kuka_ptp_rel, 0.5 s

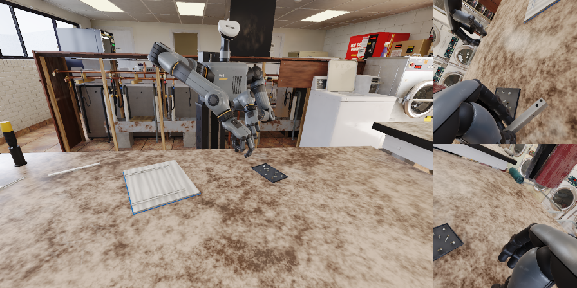R joints 97 81 -114 107 93 -25 28, 624 -266 921, -6 13 -99, 94 33 -1, 34, tips 17 23 124, 26 72 125, 6 73 125, -13 41 67. L joints 22 16 -61 124 -7 -96 25, 426 -37 876, 20 27 -94, -80 61 1, 6, tips 17 -34 124, 24 -57 125, 6 -56 124, -14 -43 56. Torso joints 620. Base. Camera 1193 -722 1245, -79 47 -38, 50 87 2

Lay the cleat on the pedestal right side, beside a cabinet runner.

R: PTP_REL {A1 -2.04, A2 1.05, A3 9.84, A4 -0.08, A5 20.19, A6 -5.80, A7 -15.62}
R: GRIP(0.0)
R: SET_thumb({thumb_x 1.7, thumb_y 21.4, thumb_z -7.8})
R: SET_index({index_x -0.7, index_y -12.0, index_z -3.1})
R: SET_middle({middle_x 0.0, middle_y -11.7, middle_z -3.7})
R: SET_ring({ring_x 0.0, ring_y 0.1, ring_z -1.9})
L: PTP_REL {A1 9.31, A2 9.41, A3 -10.97, A4 2.97, A5 -6.93, A6 6.88, A7 -14.96}
L: GRIP(0.0)
